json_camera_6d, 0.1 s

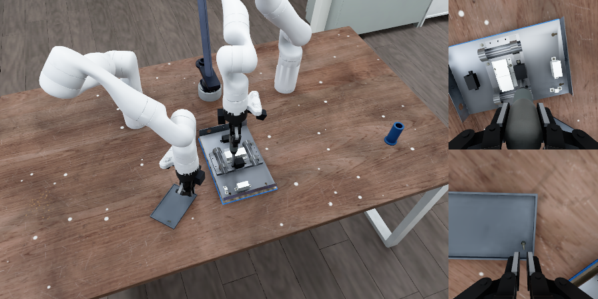R -115 135 1229, 0 62 78, 45 -70 56, 8. L 33 -40 1192, 0 63 78, 9 77 -63, 34. Camera 1096, 1 -62 -78
{"right": {"position": [-0.115, 0.135, 1.229], "rotation": [-0.893, -0.351, 0.283, 0.451, -0.697, 0.557], "gripper": 0.008}, "left": {"position": [0.033, -0.040, 1.192], "rotation": [0.996, -0.067, 0.053, 0.086, 0.773, -0.628], "gripper": 0.034}}

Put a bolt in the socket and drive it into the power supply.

{"right": {"position": [-0.117, 0.137, 1.232], "rotation": [-0.897, -0.284, 0.339, 0.435, -0.706, 0.559], "gripper": 0.009}, "left": {"position": [0.033, -0.038, 1.195], "rotation": [0.996, -0.067, 0.054, 0.086, 0.773, -0.628], "gripper": 0.000}}
